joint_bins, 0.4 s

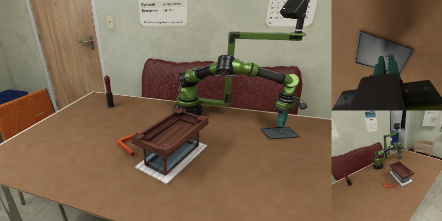R joints -46 62 64 82 -81 85 -145, 68 494 50, -1 -1 -100, -82 57 0, 11. Camera 1206 332 625, -84 -33 -43, -35 94 -3

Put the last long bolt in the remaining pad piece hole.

128 131 126 131 127 123 133 30
